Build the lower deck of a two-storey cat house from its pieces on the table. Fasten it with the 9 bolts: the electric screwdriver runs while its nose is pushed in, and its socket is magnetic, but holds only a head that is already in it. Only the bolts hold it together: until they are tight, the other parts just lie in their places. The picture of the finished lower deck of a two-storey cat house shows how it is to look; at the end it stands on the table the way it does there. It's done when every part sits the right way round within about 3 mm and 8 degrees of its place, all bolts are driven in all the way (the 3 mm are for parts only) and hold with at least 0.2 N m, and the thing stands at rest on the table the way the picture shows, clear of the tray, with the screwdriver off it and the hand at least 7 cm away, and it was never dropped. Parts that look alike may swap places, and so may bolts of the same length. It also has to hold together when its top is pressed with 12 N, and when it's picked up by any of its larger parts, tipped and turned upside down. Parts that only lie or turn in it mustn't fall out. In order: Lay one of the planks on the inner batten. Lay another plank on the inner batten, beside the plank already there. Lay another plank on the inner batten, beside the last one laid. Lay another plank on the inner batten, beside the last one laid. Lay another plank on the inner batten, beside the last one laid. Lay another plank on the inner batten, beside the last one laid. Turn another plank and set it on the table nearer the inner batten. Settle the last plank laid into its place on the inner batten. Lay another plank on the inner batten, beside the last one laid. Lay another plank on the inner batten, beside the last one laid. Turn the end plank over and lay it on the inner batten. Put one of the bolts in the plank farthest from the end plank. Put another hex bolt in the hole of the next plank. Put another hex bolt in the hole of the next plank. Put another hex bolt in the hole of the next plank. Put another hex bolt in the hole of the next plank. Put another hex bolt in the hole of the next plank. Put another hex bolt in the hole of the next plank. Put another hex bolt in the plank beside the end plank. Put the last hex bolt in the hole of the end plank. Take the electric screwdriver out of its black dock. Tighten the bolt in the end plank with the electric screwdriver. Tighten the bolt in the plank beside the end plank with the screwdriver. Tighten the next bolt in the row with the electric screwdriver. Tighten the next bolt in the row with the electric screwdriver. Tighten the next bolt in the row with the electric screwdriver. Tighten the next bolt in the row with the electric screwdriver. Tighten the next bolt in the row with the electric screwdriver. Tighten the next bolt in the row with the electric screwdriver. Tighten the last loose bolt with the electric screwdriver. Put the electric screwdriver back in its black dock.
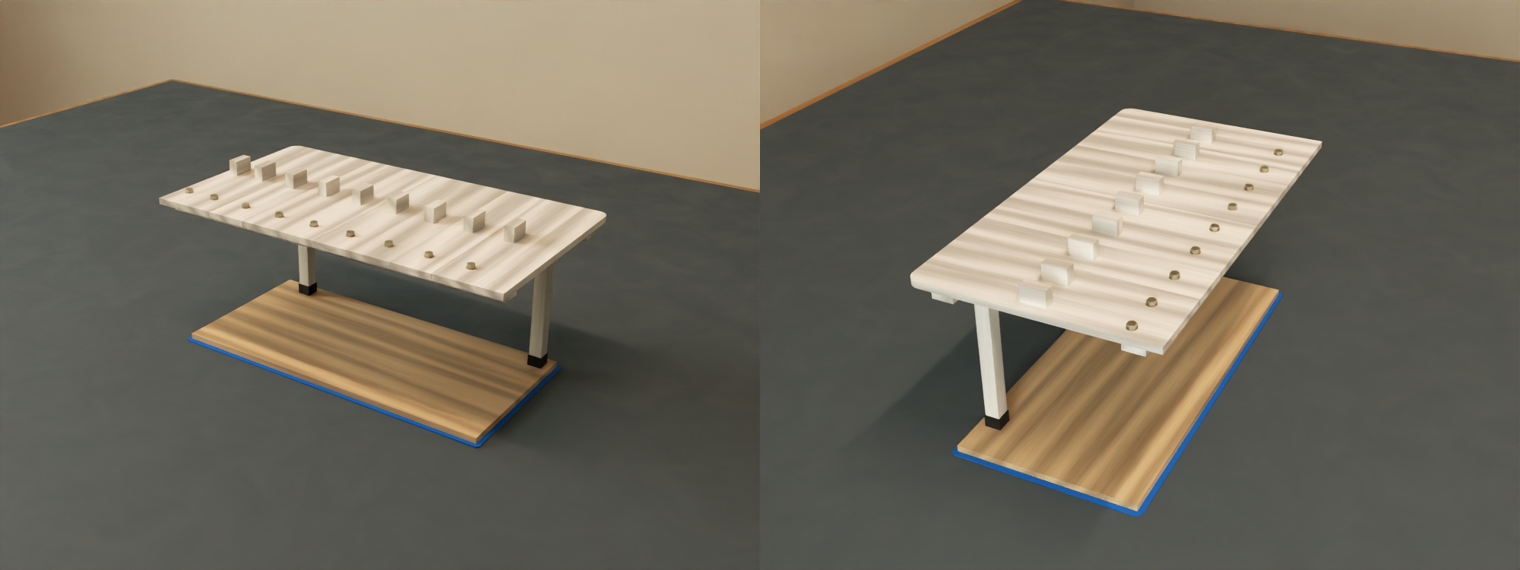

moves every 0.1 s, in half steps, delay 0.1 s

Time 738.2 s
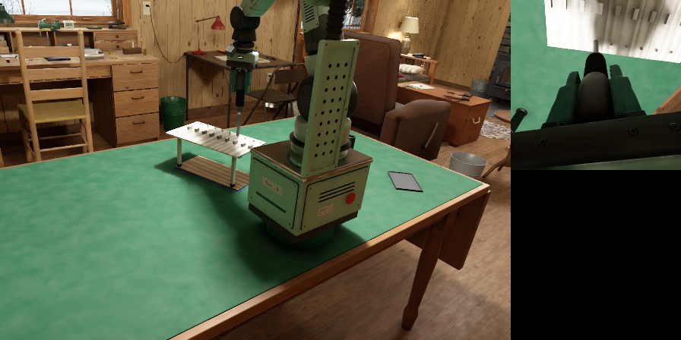C525 R491585581500600500403500525034e531479528

hold
hold
hold
R500508500
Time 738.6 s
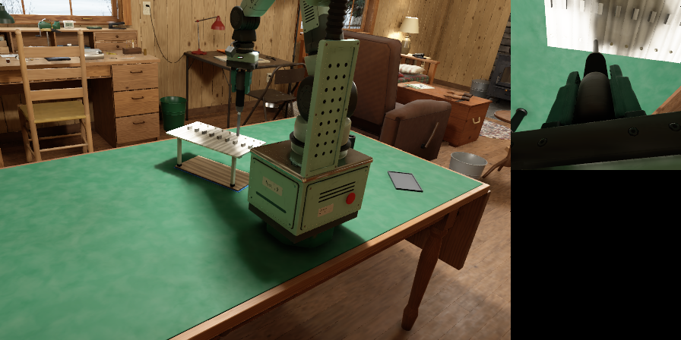C525 R491585581500600500403500525034e531479528

hold
hold
hold
hold
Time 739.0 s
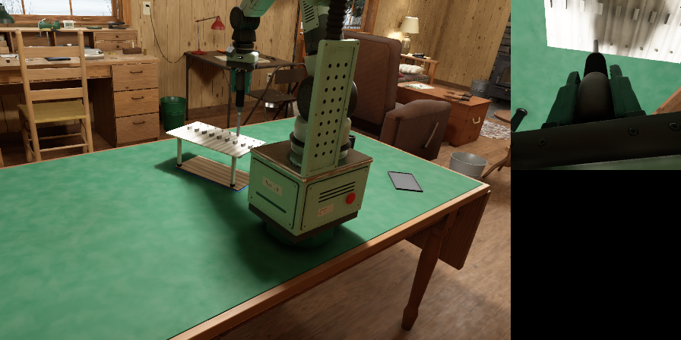C525 R491585581500600500403500525034e531479528

hold
R500508500
hold
R501508498
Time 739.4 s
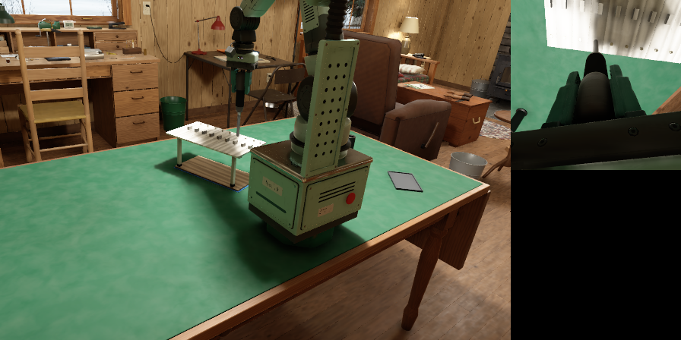C525 R491586581500600500403500525034e530479528

hold
hold
hold
hold
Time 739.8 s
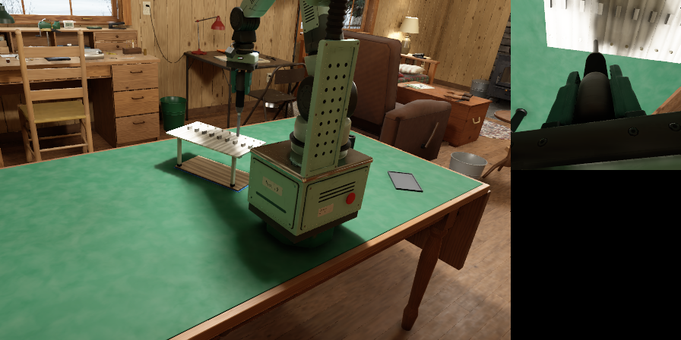C525 R491586581500600501403500525034e531479528

hold
R500508500
hold
R500506500
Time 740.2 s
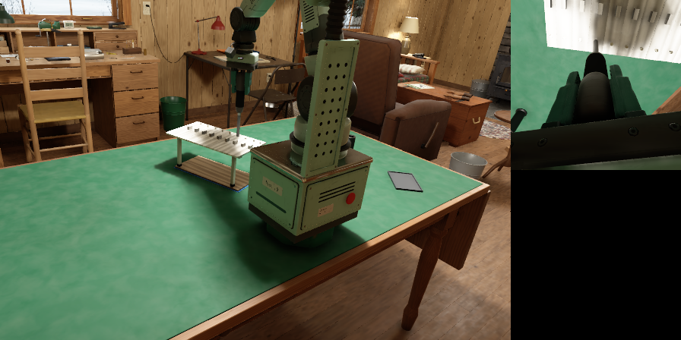C525 R491586581500600501403500525034e530479528

hold
hold
hold
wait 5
R500498500
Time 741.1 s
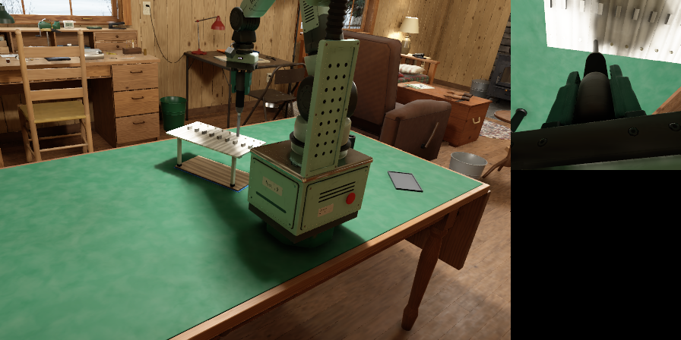C525 R491586581500600500403500525034e530479528

R500486500
R494482506
R486480517
R484486521
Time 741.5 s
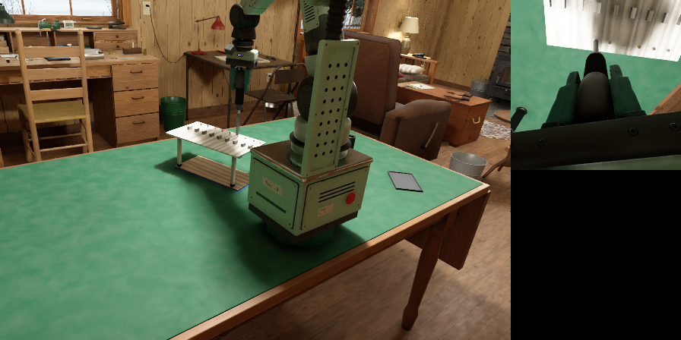C525 R490583582500600500403500525034e531479528

R488492518
R494498511
hold
R499498502
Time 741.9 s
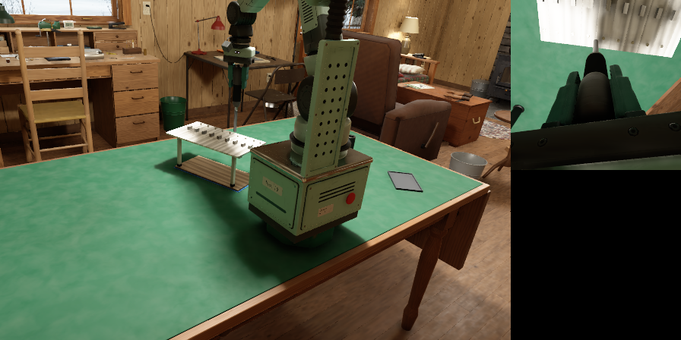C525 R488582585500600500403500525034e529480530

hold
hold
hold
hold
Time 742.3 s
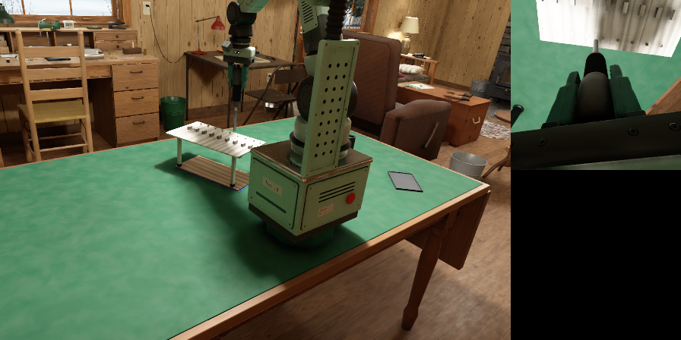C525 R488582585500600500403500525034e529480530

hold
hold
hold
hold
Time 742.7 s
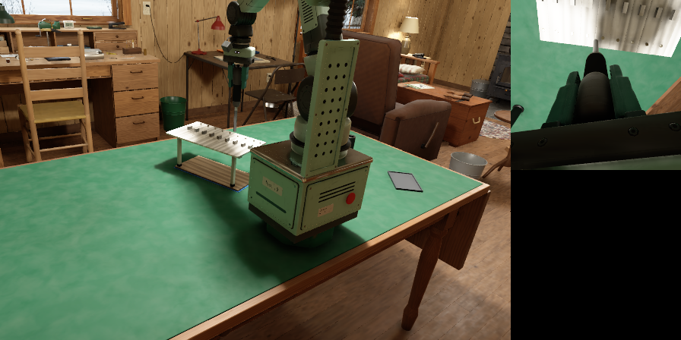C525 R488582585500600500403500525034e529480530

hold
hold
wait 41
R495498502
R490498501
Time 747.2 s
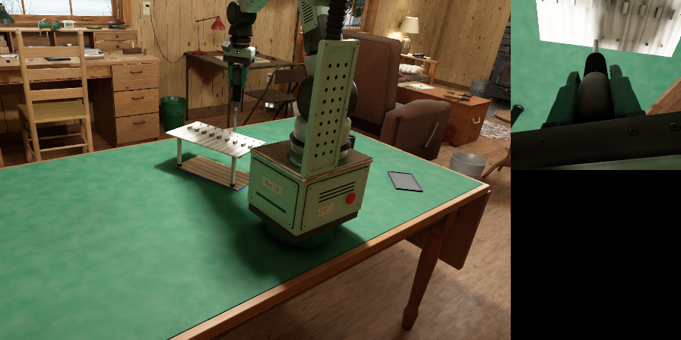C525 R488582585500600500403500525034e529480530

R488500500
R488500500
R490500501
R490498501
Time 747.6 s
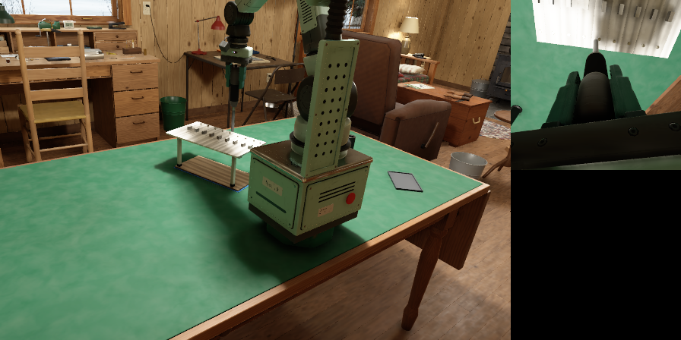C525 R486582586500600501403500525034e528480531

R493500501
R496500500
R497502501
R497502501
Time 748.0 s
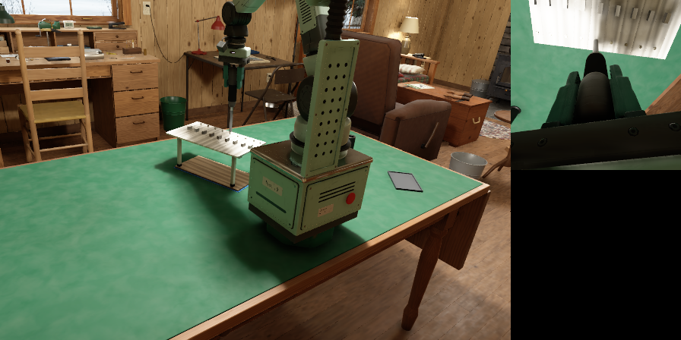C525 R484583586500600500403500526034e527481531

R499504502
R500504500
R500506500
R500506500
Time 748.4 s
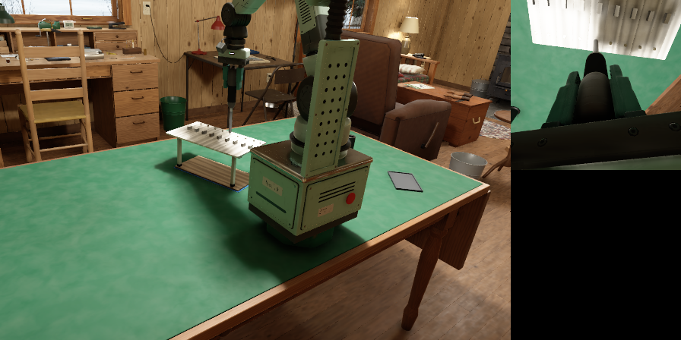C525 R484584586500600500403500525034e527481532

R500508500
R502510501
R502510501
hold
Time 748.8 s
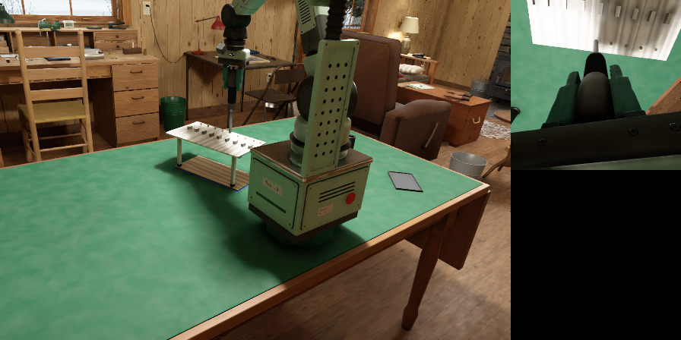C525 R484584586500600500403500525034e527481532

R501508498
hold
hold
hold
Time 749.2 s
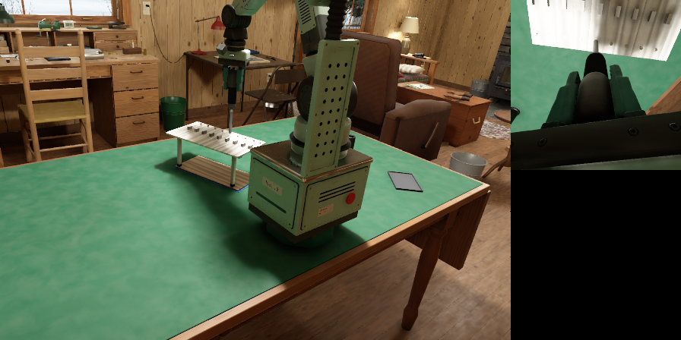C525 R484585586500600500403500525034e527481532

hold
hold
R500508500
hold
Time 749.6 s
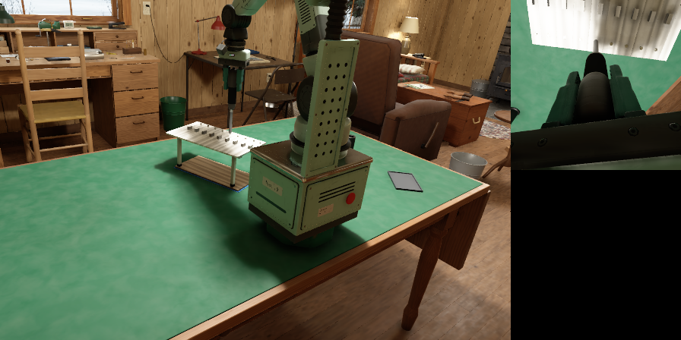C525 R484585586500600500403500525034e527481532

hold
hold
hold
hold
